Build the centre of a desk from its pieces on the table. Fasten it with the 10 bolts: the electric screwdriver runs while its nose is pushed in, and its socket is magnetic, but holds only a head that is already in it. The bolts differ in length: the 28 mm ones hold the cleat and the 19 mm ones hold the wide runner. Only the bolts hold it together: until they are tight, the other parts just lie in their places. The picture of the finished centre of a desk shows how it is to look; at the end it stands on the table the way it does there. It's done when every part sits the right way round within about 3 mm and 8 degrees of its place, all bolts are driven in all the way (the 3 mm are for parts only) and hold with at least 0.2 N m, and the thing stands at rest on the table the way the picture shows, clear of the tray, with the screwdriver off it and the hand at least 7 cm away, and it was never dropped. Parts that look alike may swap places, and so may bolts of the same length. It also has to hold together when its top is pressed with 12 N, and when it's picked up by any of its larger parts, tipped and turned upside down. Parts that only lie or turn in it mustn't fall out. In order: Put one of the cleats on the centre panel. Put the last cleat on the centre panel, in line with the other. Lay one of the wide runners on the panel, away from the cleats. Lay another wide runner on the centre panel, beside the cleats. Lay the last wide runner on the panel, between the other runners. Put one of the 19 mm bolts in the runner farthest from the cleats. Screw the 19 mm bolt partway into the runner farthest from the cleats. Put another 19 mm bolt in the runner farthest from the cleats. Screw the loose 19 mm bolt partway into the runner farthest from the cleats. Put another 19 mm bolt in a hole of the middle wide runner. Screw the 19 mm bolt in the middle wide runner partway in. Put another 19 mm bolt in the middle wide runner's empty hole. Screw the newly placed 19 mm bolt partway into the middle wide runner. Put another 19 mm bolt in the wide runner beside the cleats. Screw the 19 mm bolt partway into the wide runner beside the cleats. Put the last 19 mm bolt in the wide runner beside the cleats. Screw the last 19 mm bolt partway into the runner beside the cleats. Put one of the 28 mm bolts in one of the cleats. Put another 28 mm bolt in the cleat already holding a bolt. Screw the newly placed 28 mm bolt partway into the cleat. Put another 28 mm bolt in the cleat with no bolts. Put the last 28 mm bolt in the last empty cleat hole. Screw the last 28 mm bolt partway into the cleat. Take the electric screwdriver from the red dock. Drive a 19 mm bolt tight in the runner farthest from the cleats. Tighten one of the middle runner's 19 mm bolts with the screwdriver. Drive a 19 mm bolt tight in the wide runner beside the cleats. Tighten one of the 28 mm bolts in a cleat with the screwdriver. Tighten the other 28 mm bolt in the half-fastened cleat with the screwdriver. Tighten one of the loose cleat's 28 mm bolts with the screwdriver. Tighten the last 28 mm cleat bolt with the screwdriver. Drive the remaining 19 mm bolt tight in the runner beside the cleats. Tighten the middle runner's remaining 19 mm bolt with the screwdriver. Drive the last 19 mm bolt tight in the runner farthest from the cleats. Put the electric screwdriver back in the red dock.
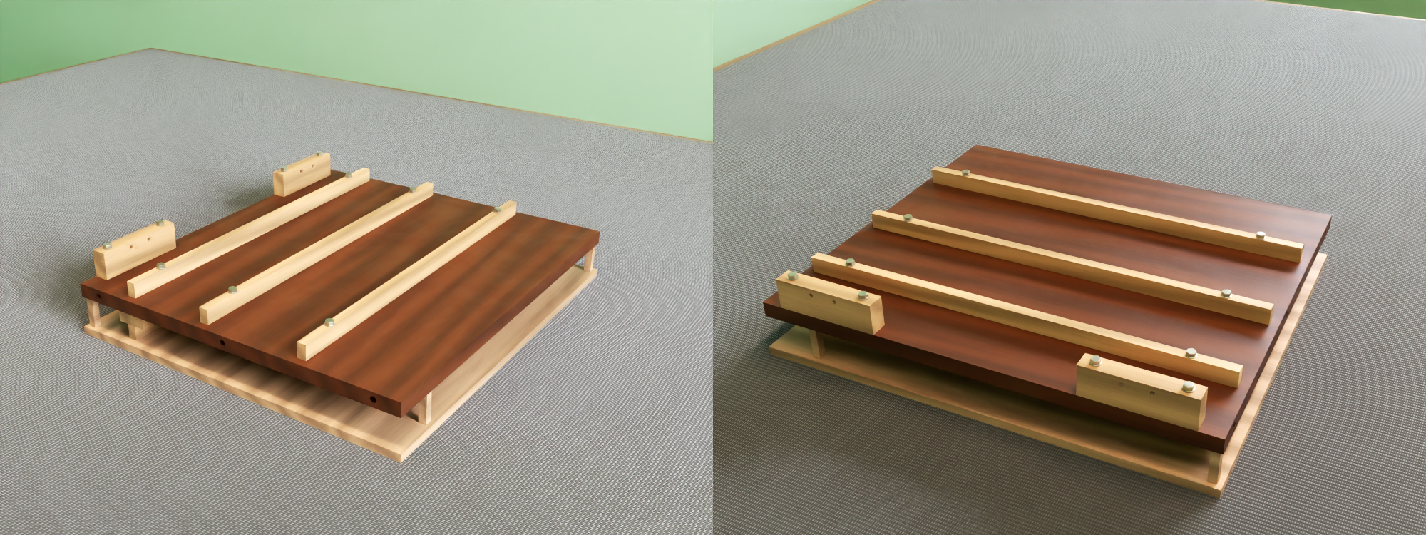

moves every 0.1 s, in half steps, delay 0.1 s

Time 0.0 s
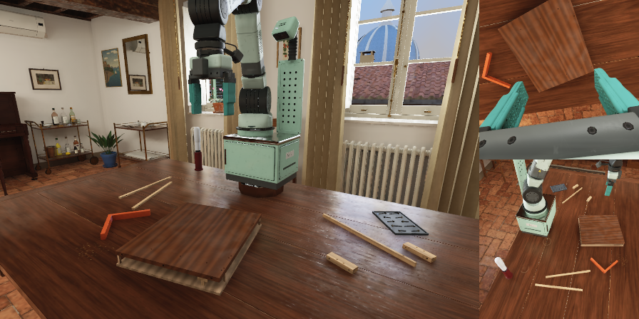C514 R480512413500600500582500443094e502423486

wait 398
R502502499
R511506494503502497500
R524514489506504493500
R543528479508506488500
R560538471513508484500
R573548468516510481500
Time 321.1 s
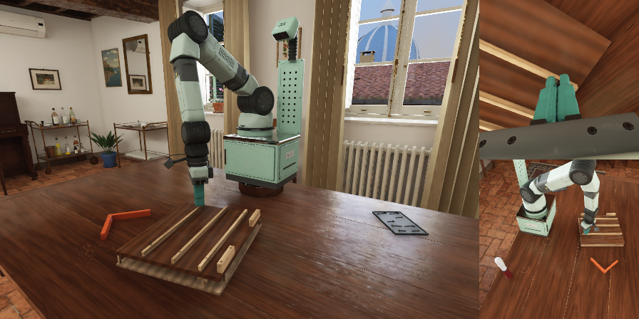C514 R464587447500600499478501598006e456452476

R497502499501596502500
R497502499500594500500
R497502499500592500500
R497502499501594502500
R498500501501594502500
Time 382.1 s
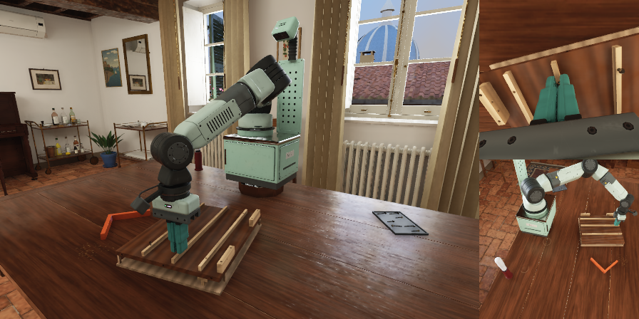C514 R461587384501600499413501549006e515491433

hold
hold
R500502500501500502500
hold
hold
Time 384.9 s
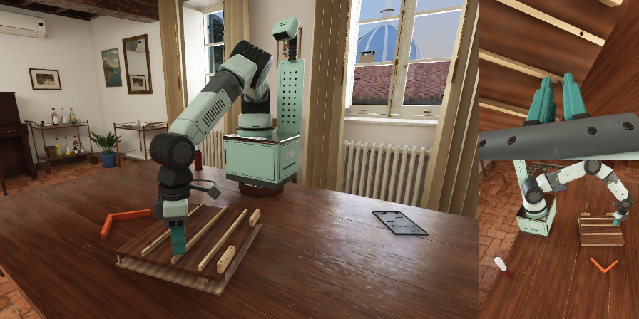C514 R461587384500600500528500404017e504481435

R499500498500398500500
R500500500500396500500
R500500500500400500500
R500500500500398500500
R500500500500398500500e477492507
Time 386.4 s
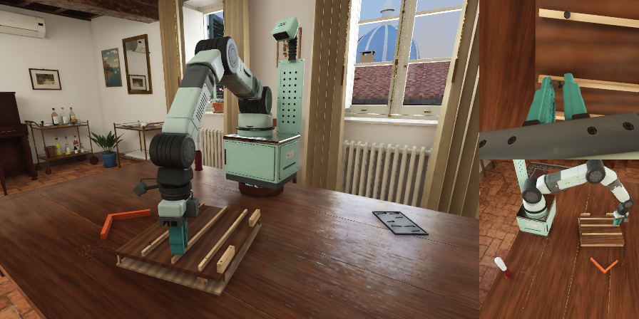C514 R462587384499600499497501600017e481475443

R500500500500456500500
R500500500500486500500
hold
hold
hold
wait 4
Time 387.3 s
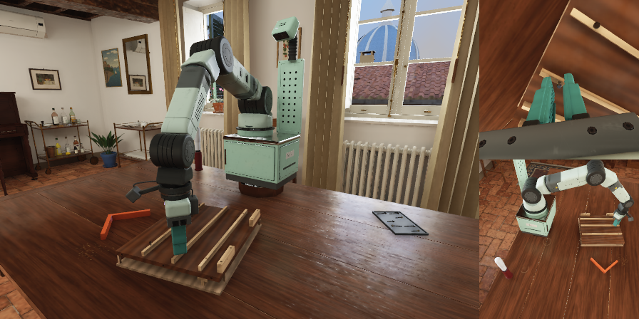C514 R462587384500600499468501595017e478475444

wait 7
R500500500500526500500
R500500500500562500500
R500500500500580500500
R500500500500586500500
R500500500500588500500
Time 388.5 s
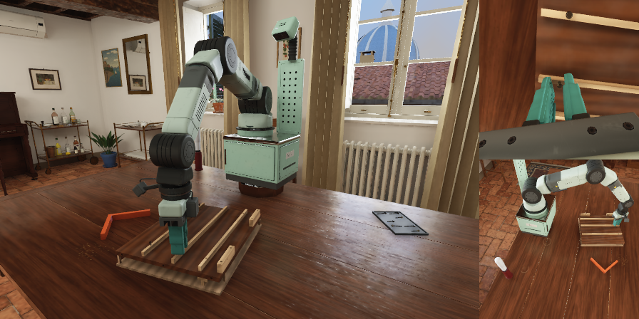C514 R462587384499600499513501599017e481475443

R500500500500588500500e532502488
R500500500500586500500
R500500500500586500500
R500500500500562500500
R500500500500524500500
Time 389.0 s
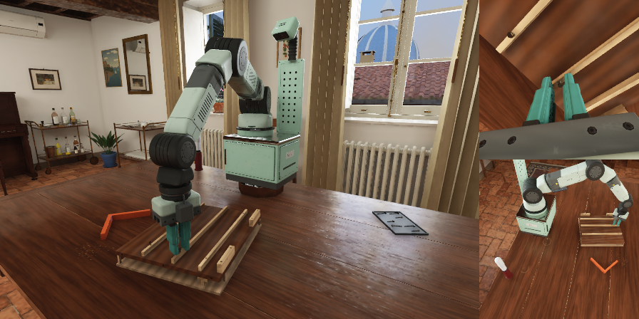C514 R462587384499600500580501560017e488475440

hold
hold
hold
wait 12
R500500500500500500483
hold
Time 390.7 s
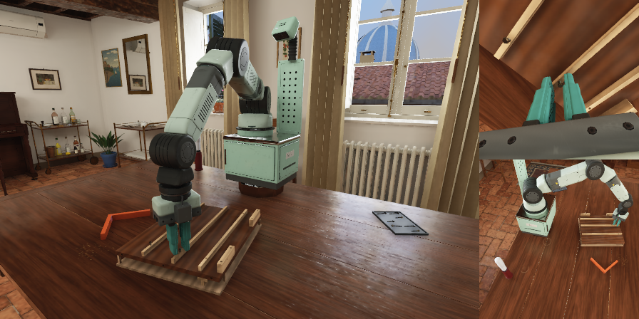C514 R462587384499600500583501556017e489475440

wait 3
R500502500
hold
R500504500
hold
hold
R500502500
hold
R500502500500514500500
R500504500500550500500
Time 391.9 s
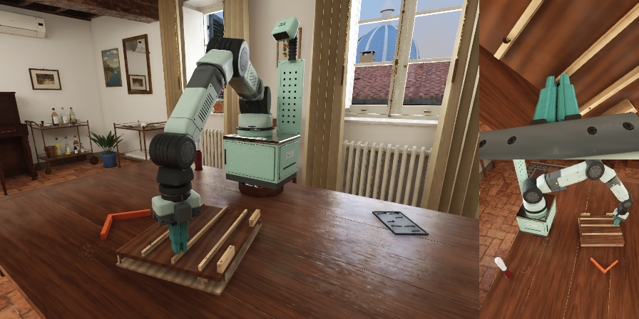C514 R462587384499600500583501556006e489475440

R500502500500580500500
R500502500500592500500
R501502502500590500500
R501502502500592500500
R500502500500592500500
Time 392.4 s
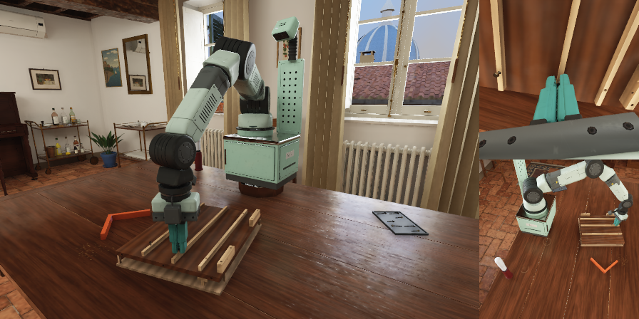C514 R462587384499600500600501492006e494476438

R500504500502592499500
R500502500500590500500
R501502502500590500500
R501502502500590500500
R500504500500590500500
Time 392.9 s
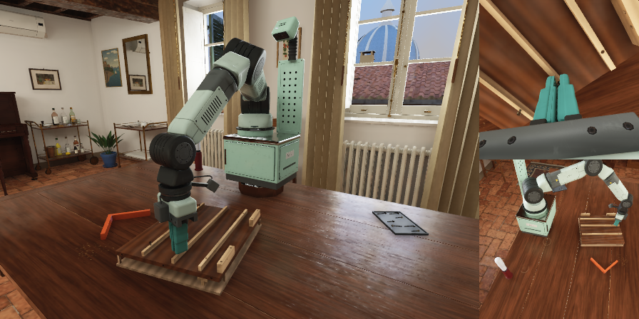C514 R461587384500600500558500419006e500479436

R500504500500590500500
R500502500500592500500
R500502500500594500500
R500502500500592500500
R500502500500592500500
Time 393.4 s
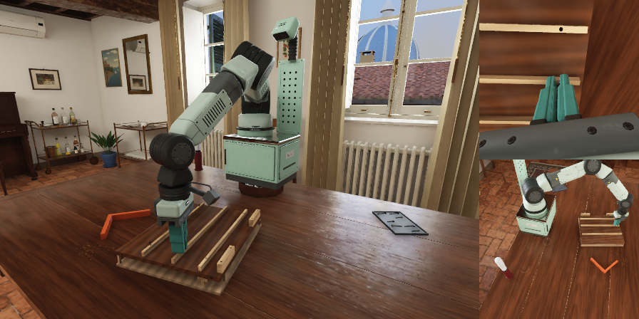C514 R461587384500600500485500401006e505482435

R501502502500592500500
R501502502500592500500
R501502502502590499500
R500502500502590499500
R501502502500592500500
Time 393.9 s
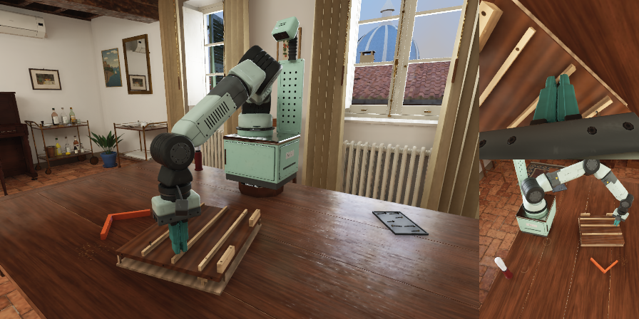C514 R461587384501600500411500454006e509485434

R501502502500590500500
R501502502500590500500
R501502502502592499500
R501504502502586499500
R501504502500552500500
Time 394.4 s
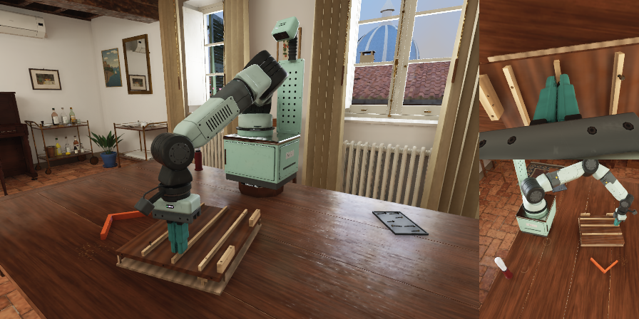C514 R462587384500600499408501538006e513488433

R501502502500518500500
hold
R501502502502500499500
hold
hold
Re472474504
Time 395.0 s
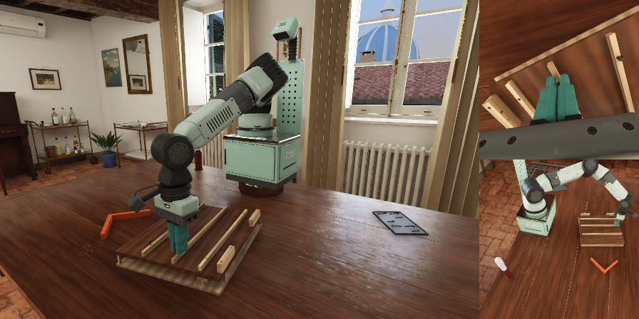C514 R462587384500600499420501559006e514489433

hold
hold
R501502502500498500514
R501502502500498500511
hold
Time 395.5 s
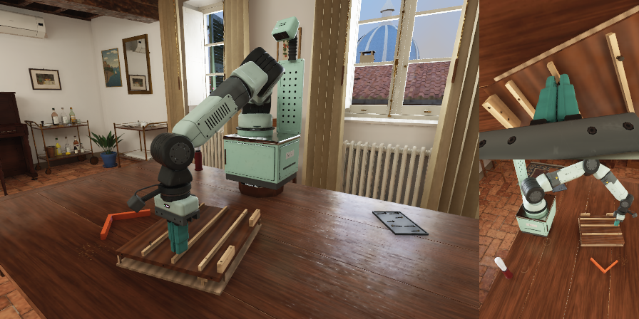C514 R462587384500600499419501559006e511486434

hold
R499500498500482500500
R499498498500444500500
R500498500500414500500
R500498500500404500500
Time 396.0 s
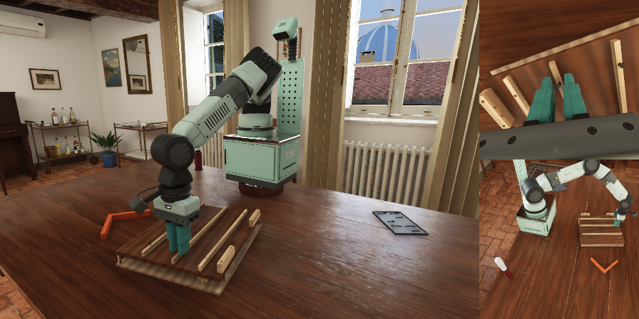C514 R462587384500600499409501542017e509485434

R500498500500402500500
R500500500500404500500
R500500500500402500500
R500500500500402500500
R500500500500404500500
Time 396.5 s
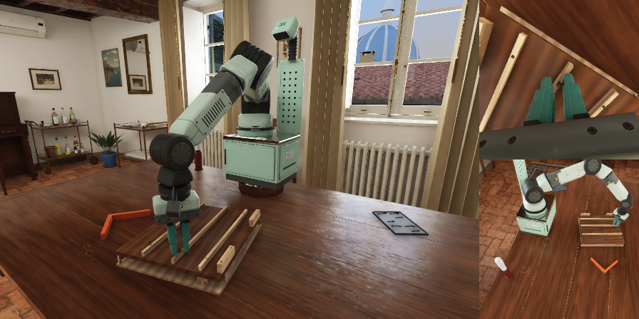C514 R461587384501600500411500454017e503481435

R500500500500402500500
R500498500500420500500
R500500500500460500500
R500500500
hold
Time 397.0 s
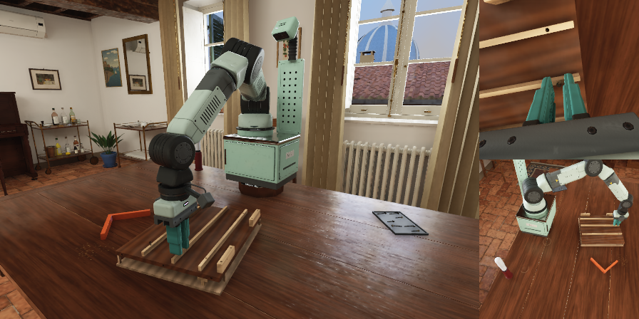C514 R461587384500600500464500407017e498478437

hold
hold
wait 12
R502500499
hold
hold
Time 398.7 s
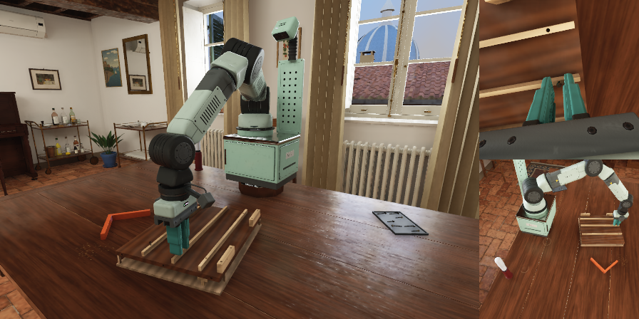C514 R462587384501600500464500407017e498478437

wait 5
R500500500500500500483
hold
hold
hold
hold
R500502500
R500504500
hold
hold
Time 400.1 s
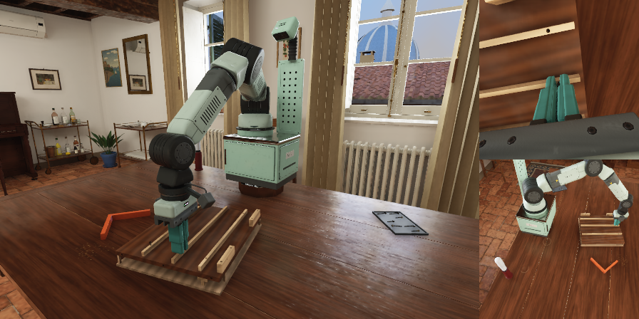C514 R462587384501600500464500407006e498478437

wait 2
R500502500
R499502498500520500500
R499504498500558500500
R499504498500584500500
R500502500498592501500
R500502500499594503500
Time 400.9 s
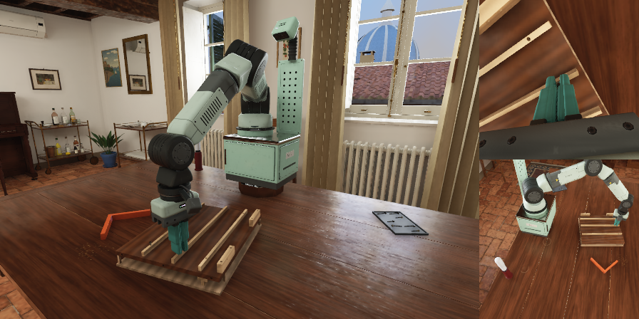C514 R462587384501600500427501432006e500480436

R500502500501594502500
R500502500500594500500
R500502500500592500500
R500502500500592500500
R500504500500592500500
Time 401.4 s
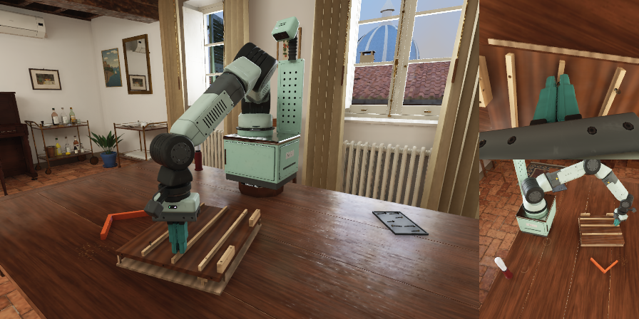C514 R462587384501600499401501513006e506483435

R500502500500572500500
R500502500500534500500
hold
hold
hold
Re488494502
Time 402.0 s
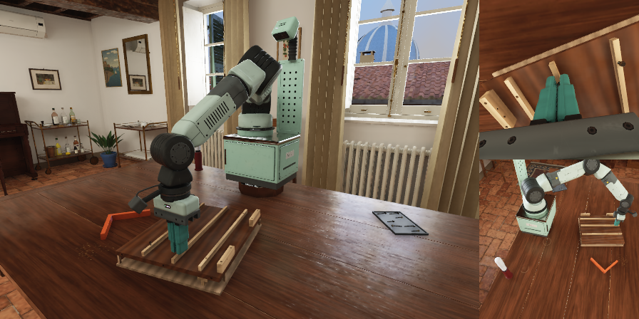C514 R462587384500600499415501552006e509485434

R500502500502498499514
R500502500500498500511
hold
R500502500500500500500
hold
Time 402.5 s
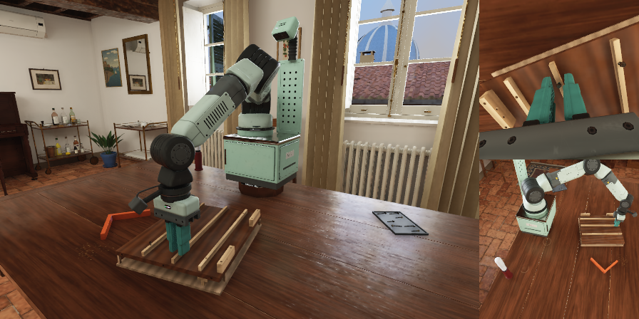C514 R462587384500600499414501552017e508484434

R500500500
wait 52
R500500500500498500500
R500498500500496500500
R500492500500490500500
R501482502500480500500
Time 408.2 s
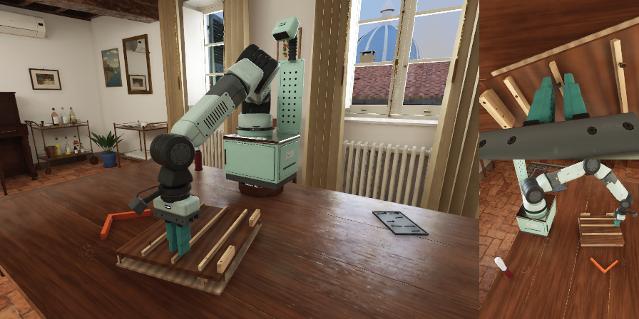C514 R462587384500600499413501550017e508484434

R504474500500470500500
R520468501499466498500
R540464504501466497500
R566468505500468496500
R588474507500466494496
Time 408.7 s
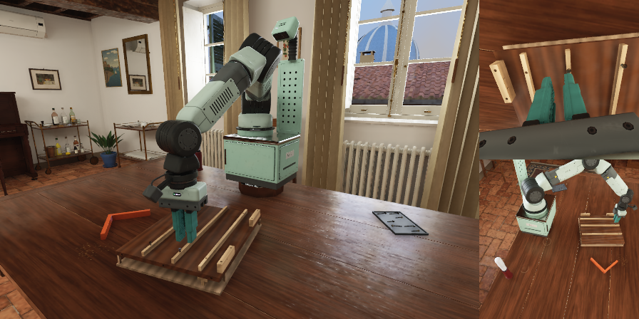C514 R468579385502600499403502524017e509477436

R599480512500466494500
R605486511499466492500
R606488513499468492500
R608488519499466492500
R604490520499466492500
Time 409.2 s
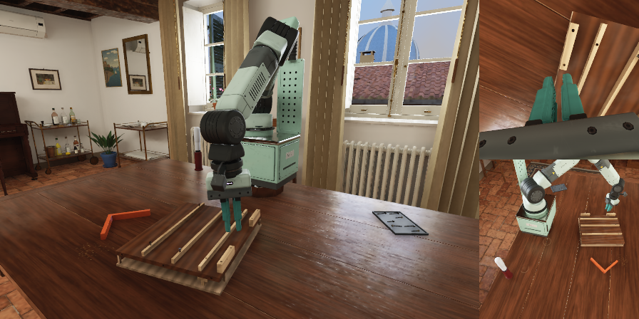C514 R495575387509600500401509492013e521466441

R607492522497466493500
R604492525497466493500
R603492529496466491500
R604496531496466491500
R605500533495468493500
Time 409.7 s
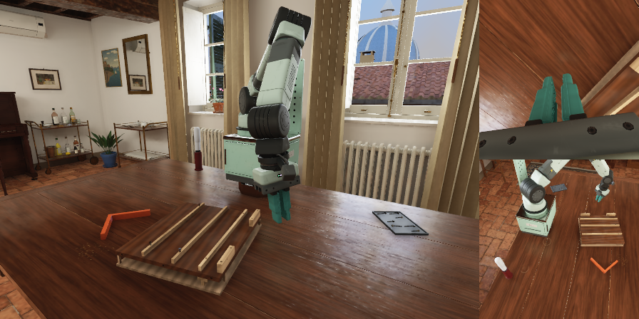C514 R524572394516599500410515460013e531457448

R601502534495468493500
R602502536495466491500
R600504537495466491500
R604508542493466492500
R600510543492468490500
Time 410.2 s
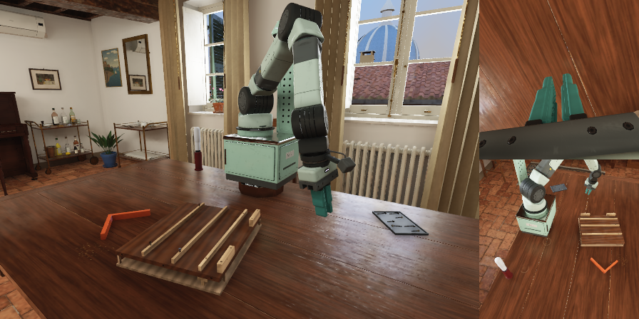C514 R552573403522597501428518433013e539453453

R598512544492468490500
R597514547493466492500
R594518550493466492500
R590518551490468491500
R591518553490468491500
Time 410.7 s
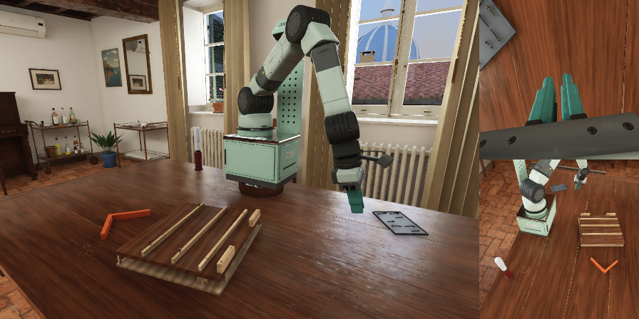C514 R579577416529596502454516413013e546453456

R589520554490468491500
R587520555490468491500
R586522557488466492500
R583524556488468492500
R581528557488468492500
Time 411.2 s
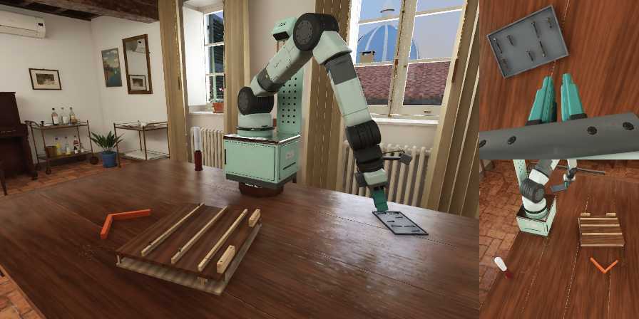C514 R603583430536593502484509402013e552457457

R575532551488472492500
R561538541491478493500
R543542529494486496500
R525538516497492497500
R513532506
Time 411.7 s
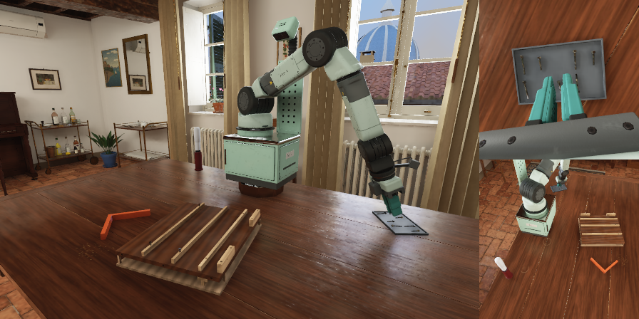C514 R620593441540591503505501400013e559467454

R506520498
R502510499
hold
hold
R500500500
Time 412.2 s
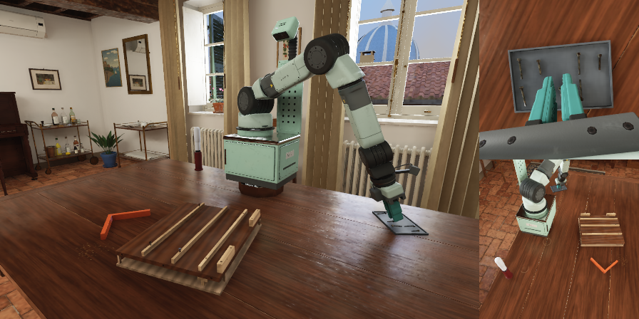C514 R621597441541591503505500400013e560472452

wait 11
R500502500
R500504500
R500504500
R502504499
R502504499
R501504502
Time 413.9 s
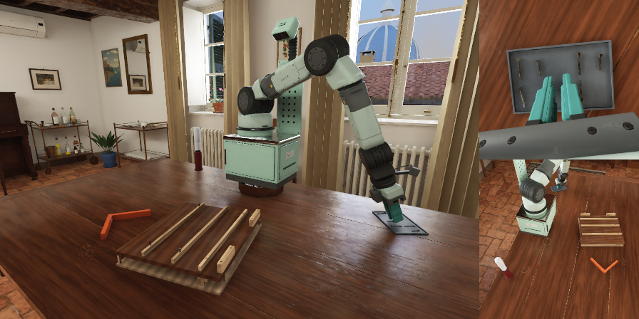C514 R621598441541591503505500400013e560473452

hold
R500504500
R500504500
R500504500
R500504500
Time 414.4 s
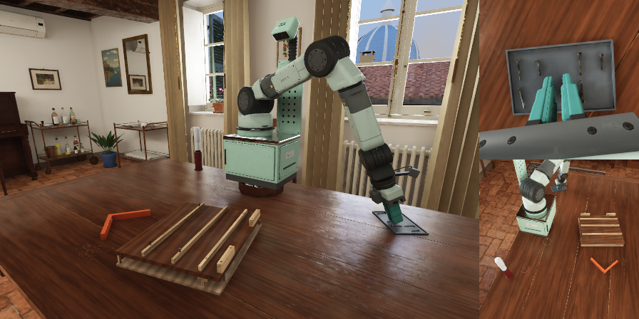C514 R621599441541591503505500400013e560474451

R500504500
R500506500
R500504500
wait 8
R500504500500500500497
hold
hold
R500504500502500499497
hold
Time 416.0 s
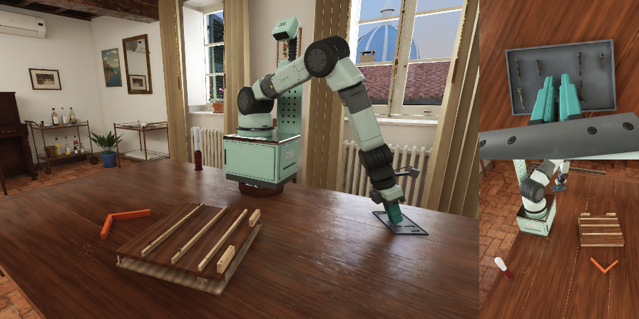C514 R621599441541591503505500400006e560474451

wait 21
R500500500
R501496502
R501488502500494500500
R500482504499486503500e514480520
R499480509499474503500
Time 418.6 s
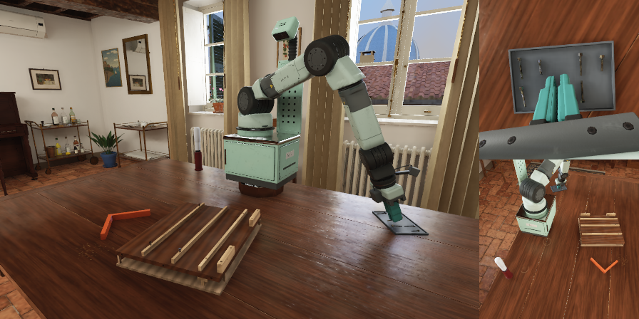C514 R621597442541591504508501400006e560473452

R498482511500464500500
R494492513502456499500
R495500515502452499500
R497506514500462500500e511512502
R497510510500472500500
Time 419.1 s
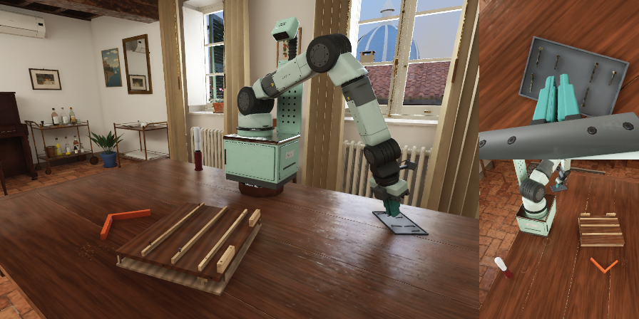C514 R620595445536591519544501410006e562471454

R500512504502484499500
R499512503502494499500
R500508500
R500506500
R500506500
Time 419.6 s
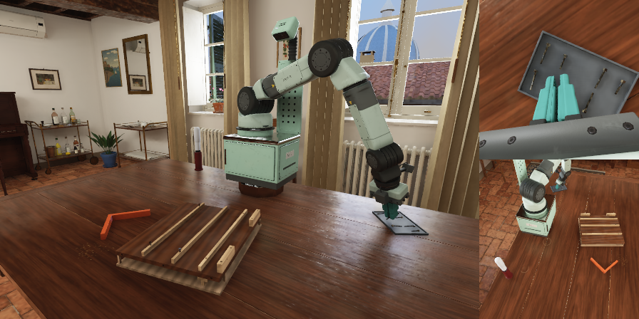C514 R620598446535591523553501415006e563474454

hold
hold
R502500499
hold
hold
hold
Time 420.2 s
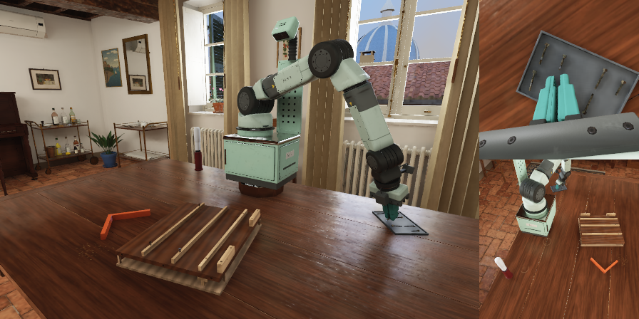C514 R620598446535591523553501415006e563475453

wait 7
R500502500
hold
R500502500
R500502500
R500504500
hold
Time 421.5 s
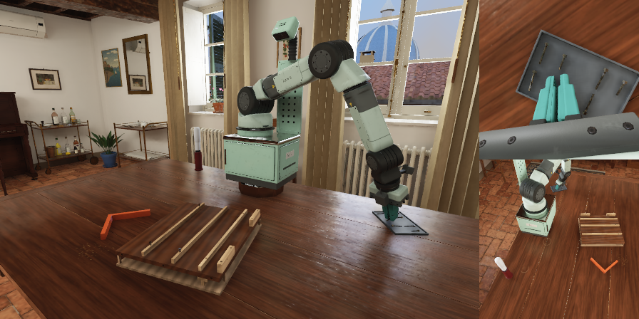C514 R620599446535591523553501415006e563475453

R500502500
hold
hold
R500504500
hold
hold
hold
hold
hold
hold
R500504500500500500507
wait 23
Re490506491
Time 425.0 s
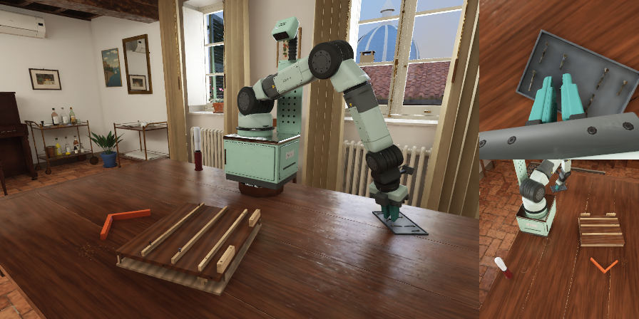C514 R620599446535591523553501415013e563475453

Re478510481
Re474512478
Re474514476
Re473514478
Re474514478
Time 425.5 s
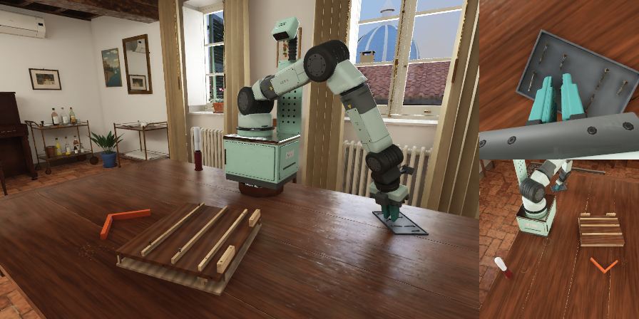C514 R620599446534591523553501415013e558477449

Re475516480
Re473518480
Re473518480
Re474518482
R499500498
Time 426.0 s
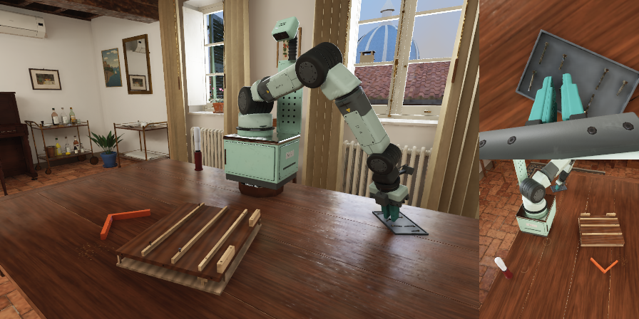C514 R620599446534591523553501415013e551481444

R497496499
R498490501497500503500
R500484500494500507500
R500482500489500517500e539464534
R497486499484498525500
